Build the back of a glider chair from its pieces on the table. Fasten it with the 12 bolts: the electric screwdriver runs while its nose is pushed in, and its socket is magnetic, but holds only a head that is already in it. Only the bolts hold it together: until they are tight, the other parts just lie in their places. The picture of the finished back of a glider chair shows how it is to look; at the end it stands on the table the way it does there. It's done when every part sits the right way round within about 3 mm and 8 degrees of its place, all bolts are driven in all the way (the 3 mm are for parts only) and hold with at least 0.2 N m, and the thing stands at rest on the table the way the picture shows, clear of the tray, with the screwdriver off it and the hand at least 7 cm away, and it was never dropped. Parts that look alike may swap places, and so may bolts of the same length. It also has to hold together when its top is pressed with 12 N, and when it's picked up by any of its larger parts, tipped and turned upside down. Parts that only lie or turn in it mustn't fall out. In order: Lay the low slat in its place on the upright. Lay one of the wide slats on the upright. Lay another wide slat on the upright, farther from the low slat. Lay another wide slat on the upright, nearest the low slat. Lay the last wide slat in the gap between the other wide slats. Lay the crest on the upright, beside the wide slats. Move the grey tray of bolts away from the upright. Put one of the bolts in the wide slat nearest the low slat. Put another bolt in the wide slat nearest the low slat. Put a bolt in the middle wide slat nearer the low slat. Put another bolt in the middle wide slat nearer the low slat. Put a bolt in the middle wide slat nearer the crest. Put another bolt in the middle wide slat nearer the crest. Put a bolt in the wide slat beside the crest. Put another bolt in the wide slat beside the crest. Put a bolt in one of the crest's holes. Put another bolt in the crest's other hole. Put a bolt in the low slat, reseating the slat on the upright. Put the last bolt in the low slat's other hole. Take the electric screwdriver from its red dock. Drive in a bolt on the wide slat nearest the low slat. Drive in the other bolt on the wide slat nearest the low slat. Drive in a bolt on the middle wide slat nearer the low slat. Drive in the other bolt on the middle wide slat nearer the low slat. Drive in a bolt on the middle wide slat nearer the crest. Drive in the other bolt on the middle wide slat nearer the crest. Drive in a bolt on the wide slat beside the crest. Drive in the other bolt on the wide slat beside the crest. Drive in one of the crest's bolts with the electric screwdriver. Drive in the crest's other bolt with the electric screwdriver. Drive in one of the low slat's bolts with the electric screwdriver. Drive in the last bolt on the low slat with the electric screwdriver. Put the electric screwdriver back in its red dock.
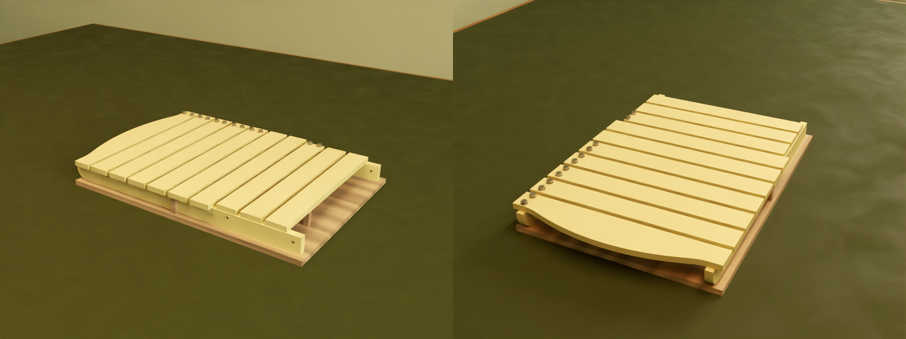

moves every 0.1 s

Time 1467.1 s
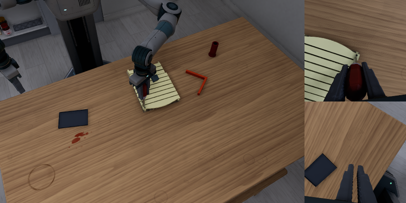C555 R357731421500600501426500567010e277662450 L496751431502600499433501425032e526691511

hold
hold
hold
hold
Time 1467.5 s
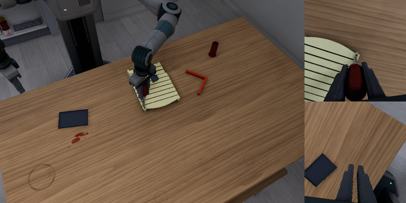C555 R357731421500600501426500567010e277662450 L496751431502600499433501426032e526691511

L500504501
hold
L500503501
hold
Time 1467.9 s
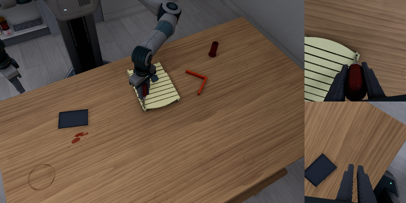C555 R357731421500600501426500567010e277662450 L496751431502600499433501426032e526691511

hold
hold
L500504502
hold
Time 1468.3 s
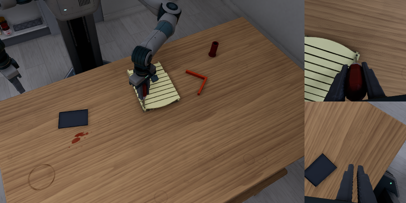C555 R357731421500600501426500567010e277662450 L496751431503600499433501426032e526691511

hold
L500503501
hold
hold
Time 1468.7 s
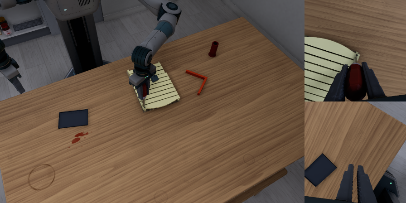C555 R357731421500600501426500567010e277662450 L496751431502600499433501426032e526691511

hold
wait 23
L501502501
L501501501
L502500502498500502500
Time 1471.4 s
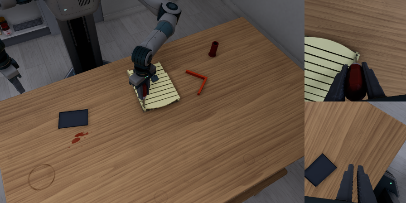C555 R357731421500600501426500567010e277662450 L496751431502600499433501426032e526691511

L504499504495500504500
L507500507492500507500
L510502510489500510500
L512503512487500512500
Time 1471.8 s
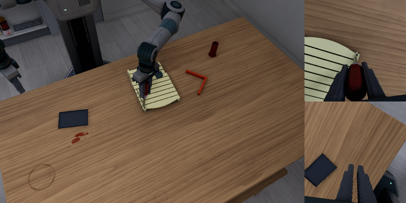C555 R357731421500600501426500567010e277662450 L498751433494599491433490426032e532694518

L512504512486500512500
L510504510488500510500
L507503508491500507500
L505501505494500504500
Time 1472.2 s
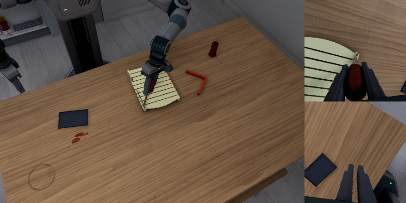C555 R357731421500600501426500567010e277662450 L501752437481595476436469429032e541700532

L502499503
L500498501500499499500
L497496498503500496500
L495494495506500493500
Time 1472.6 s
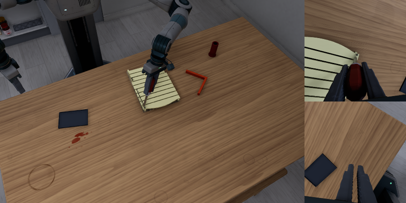C555 R357731421500600501426500567010e277662450 L501751437481595476436469429032e541700533

L493491492509500491500
L492490491511500489500
L492490490511500489500
L492492492511500489500
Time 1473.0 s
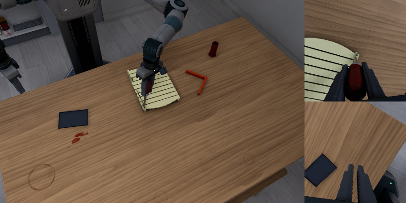C555 R357731421500600501426500567010e277662450 L499749433492599489433486427032e534694520

L493493492509500491500
L495495495507500493500
L497497498
hold
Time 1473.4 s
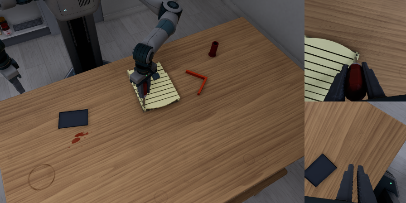C555 R357732421500600501426500567010e277662450 L497748431502600498433500426032e527689511

hold
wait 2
L500498501
hold
hold
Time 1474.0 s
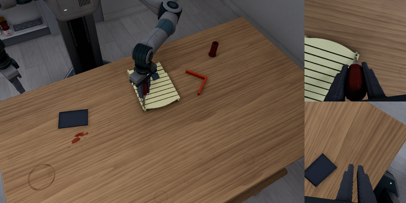C555 R357731421500600501426500567010e277662450 L497748431502600498433500426032e527689511

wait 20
L501499499
L502500496
L502500495
L502500495
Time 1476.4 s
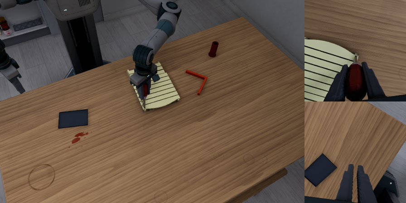C555 R357731421500600501426500567010e277662450 L497748429502600499433500426032e526689510

L502500497
L502501499
L501501501
L500501502
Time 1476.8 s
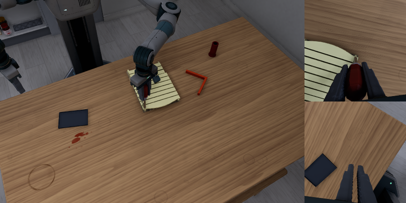C555 R357731421500600501426500567010e277662450 L498749428502600498433500426032e525689510

hold
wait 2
L500499501
hold
L501500500
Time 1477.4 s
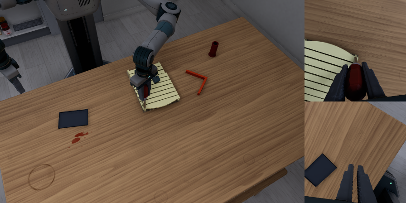C555 R357731421500600501426500567010e277662450 L497749428502600499433500426032e525690509

L501500501
hold
L500499502
hold
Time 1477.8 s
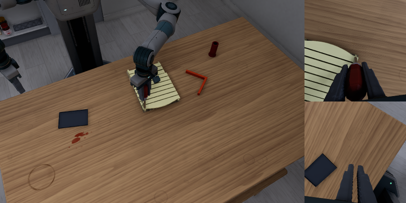C555 R357731421500600501426500567010e277662450 L497749428502600499433500426032e525690509

hold
L500500501
L501500501
hold
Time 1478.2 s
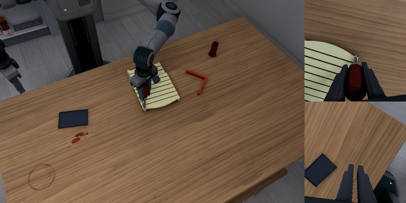C555 R357731421500600501426500567010e277662450 L497749428502600499433500426032e525690510

L501499501
hold
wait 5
Le499496498
hold
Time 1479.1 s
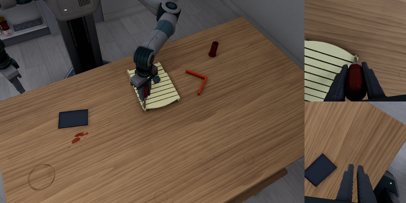C555 R357731421500600501426500567010e277662450 L498749428501600499433500426032e525689510

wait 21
L501500502
L501501501
L501502501
L501503501
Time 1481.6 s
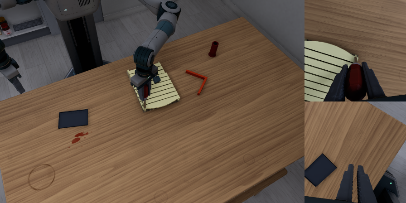C555 R357731421500600501426500567010e277662450 L498749428501600499433500426032e525689510

hold
L501503501
hold
hold
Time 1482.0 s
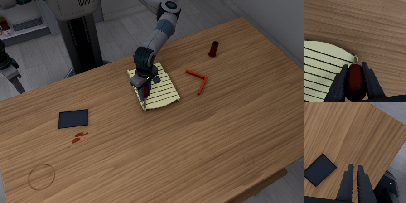C555 R357731421500600501426500567010e277662450 L498750428501600499433500426032e525689510

L500503501
hold
hold
L501503501
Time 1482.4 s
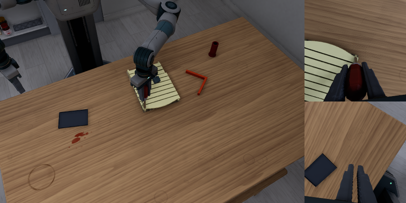C555 R357731421500600501426500567010e277662450 L498750428502600499433500426032e525689509

hold
hold
hold
hold
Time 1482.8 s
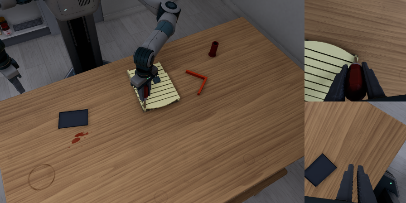C555 R357731421500600501426500567010e277662450 L498750428501600499433500426032e525689510

L501503502
hold
hold
L501503501
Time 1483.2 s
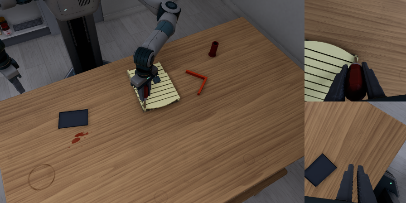C555 R357731421500600501426500567010e277662450 L498750428501600498433500426032e525689510

hold
L500504501
hold
hold
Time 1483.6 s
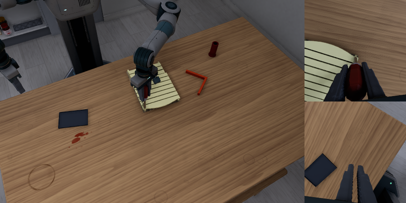C555 R357731421500600501426500567010e277662450 L498750428501600499433500426032e525689510

hold
hold
hold
hold
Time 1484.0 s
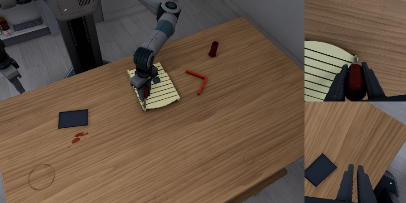C555 R357731421500600501426500567010e277662450 L498750428502600499433500426032e525689510

hold
L501503501
L501504501
hold
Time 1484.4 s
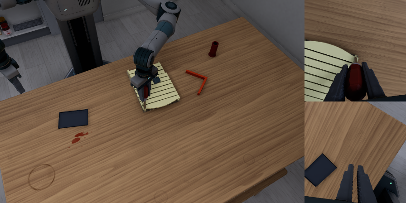C555 R357731421500600501426500567010e277662450 L498751428501600499433500426032e525689510

hold
hold
hold
hold
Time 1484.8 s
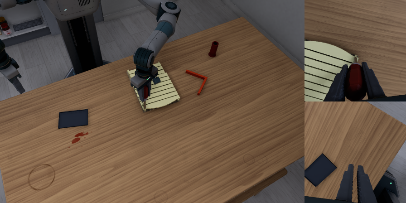C555 R357731421500600501426500567010e277662450 L498751428501600499433500426032e525689510

hold
hold
hold
hold
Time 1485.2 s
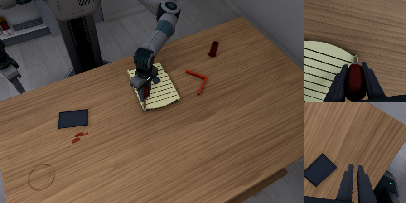C555 R357731421500600501426500567010e277662450 L498751428501600499433500426032e525689510

L501504502
hold
hold
L501503501
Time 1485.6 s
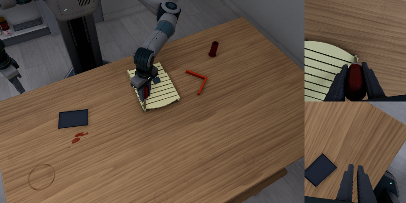C555 R357731421500600501426500567010e277662450 L498751428501600498433500426032e525690510

hold
hold
hold
hold
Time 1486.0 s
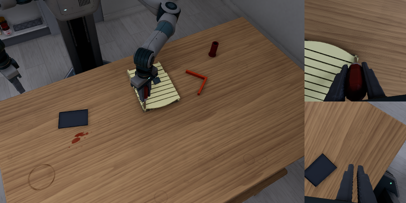C555 R357731421500600501426500567010e277662450 L498751428501600499433500426032e525690510

hold
L500504501
hold
L500503502500501499500
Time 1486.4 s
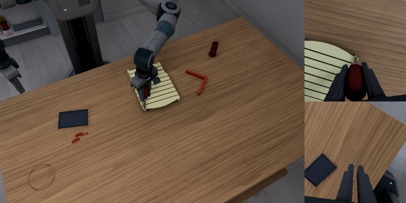C555 R357731421500600501426500567010e277662450 L498751428501600499433500426032e525690510

hold
L501503502
hold
L501504501
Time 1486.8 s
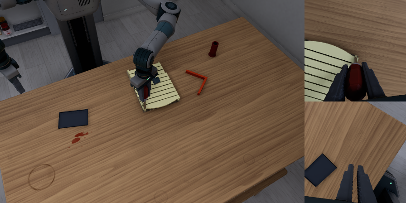C555 R357731421500600501426500567010e277662450 L498751428502600498433500426032e525690510

hold
hold
hold
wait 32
L501502501
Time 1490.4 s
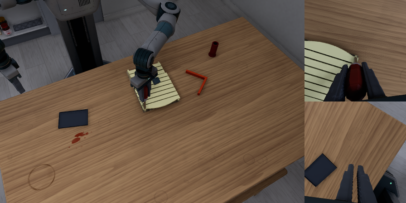C555 R357731421500600501426500567010e277662450 L498751428502600499433500426032e525690509

L501500502499500500500
L503500504496499502500
L505500507493499505500
L509501509490500509500
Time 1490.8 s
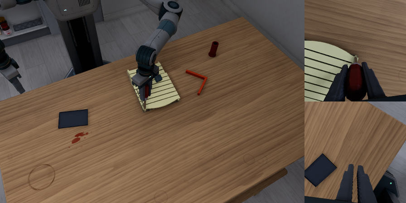C555 R357731421500600501426500567010e277662450 L498751429498600494433494426032e528690513

L511501511488500511500
L511502512487500512500
L510503511487500510500
L508503509490500508500
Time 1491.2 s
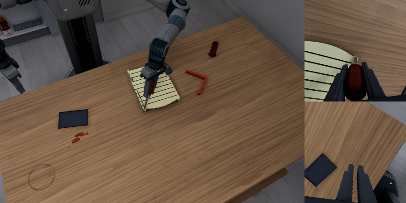C555 R357731421500600501426500567010e277662450 L502751433483596478436472429032e538696527

L506502506493500505500
L504501504
L502499501
L499497499502500497500
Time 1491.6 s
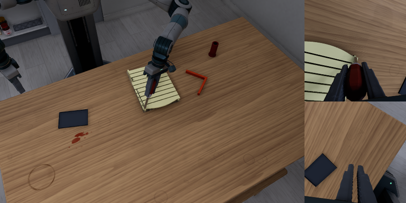C555 R357731421500600501426500567010e277662450 L503751434479594474437467430032e541699533

L497495498505500495500
L496493499505499494500
L495492503504499495500
L493492509503500497500
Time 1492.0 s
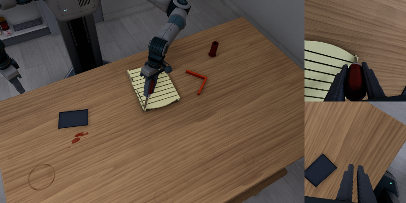C555 R357732421500600501426500567010e277662450 L501750434486597480435476428032e539696528

L490493515504500497500
L488493519504500497500
L487494523504500497500
L487496528503500497500
